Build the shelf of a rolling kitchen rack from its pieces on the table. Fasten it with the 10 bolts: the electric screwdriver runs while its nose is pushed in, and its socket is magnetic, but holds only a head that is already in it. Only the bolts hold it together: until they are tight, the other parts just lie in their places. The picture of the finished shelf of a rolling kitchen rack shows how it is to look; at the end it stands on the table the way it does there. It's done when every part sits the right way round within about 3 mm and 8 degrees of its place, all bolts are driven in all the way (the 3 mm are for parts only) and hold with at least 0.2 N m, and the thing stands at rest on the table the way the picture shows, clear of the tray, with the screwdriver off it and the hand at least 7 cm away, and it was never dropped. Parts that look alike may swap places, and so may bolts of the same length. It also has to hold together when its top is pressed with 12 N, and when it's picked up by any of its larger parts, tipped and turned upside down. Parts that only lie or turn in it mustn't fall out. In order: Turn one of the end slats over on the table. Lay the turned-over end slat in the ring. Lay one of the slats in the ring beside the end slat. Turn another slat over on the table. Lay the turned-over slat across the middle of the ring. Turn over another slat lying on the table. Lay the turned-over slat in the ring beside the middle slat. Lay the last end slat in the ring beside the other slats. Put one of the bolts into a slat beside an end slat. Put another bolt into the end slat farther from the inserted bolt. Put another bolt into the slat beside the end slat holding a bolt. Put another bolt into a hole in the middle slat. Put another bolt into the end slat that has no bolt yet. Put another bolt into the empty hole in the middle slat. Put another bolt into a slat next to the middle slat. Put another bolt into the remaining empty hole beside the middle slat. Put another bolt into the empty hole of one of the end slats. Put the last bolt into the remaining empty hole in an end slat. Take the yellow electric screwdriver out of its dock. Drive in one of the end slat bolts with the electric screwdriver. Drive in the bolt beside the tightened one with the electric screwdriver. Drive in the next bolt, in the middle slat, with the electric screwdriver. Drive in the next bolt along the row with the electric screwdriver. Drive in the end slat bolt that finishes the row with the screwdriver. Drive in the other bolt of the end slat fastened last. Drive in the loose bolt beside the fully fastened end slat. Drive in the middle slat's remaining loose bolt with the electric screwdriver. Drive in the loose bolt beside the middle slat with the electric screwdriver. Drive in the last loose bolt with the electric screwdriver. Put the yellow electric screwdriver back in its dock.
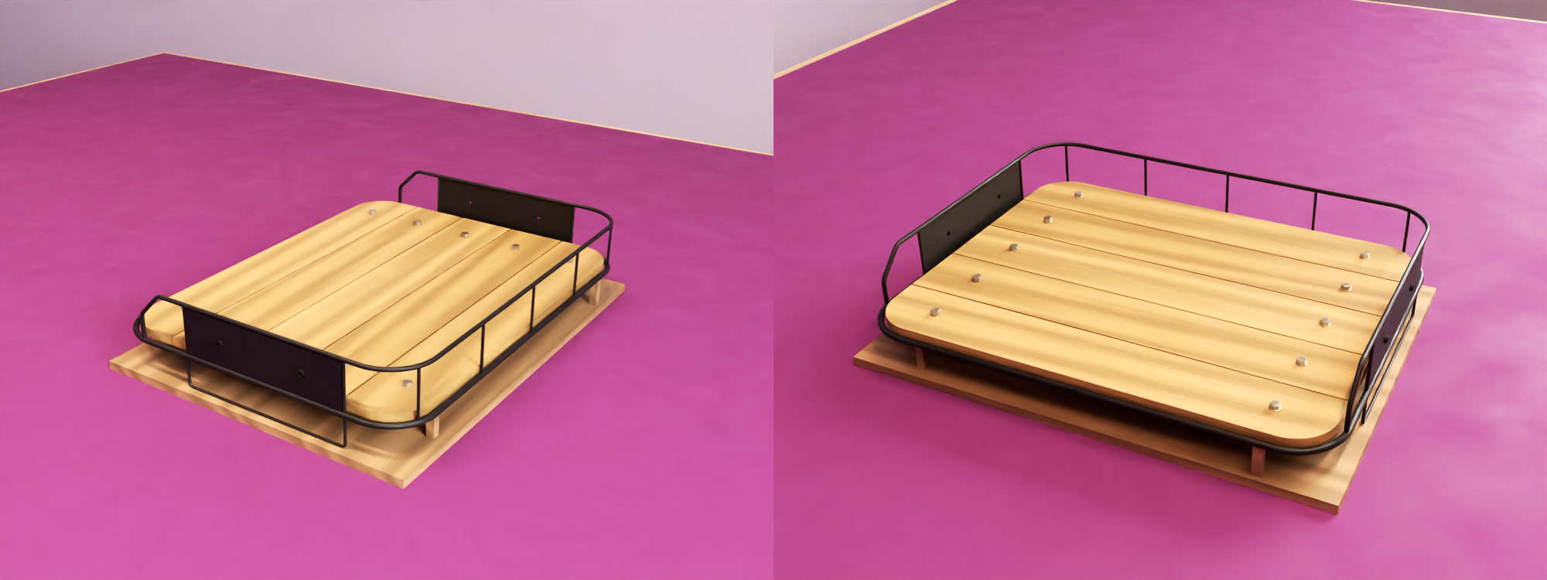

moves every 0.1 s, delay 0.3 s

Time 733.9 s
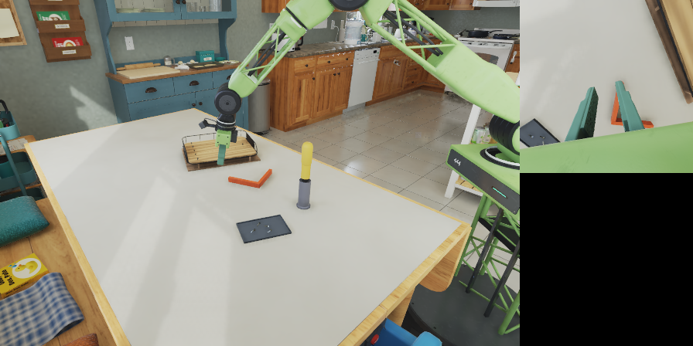C527 R465623512483598508498491600030e560481499

R525503452500487496500
R526504453500487496500
R526507455499487496500
R527508455499487496500
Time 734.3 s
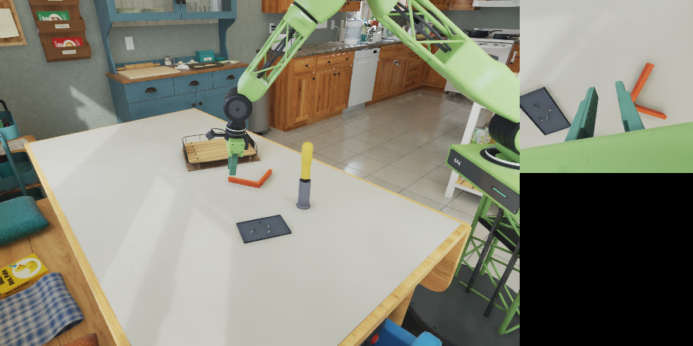C527 R478624490488599505475492597030e564474485

R527509456500487496500
R526512457500488496500
R526516459500488496500
R525519460499488497500
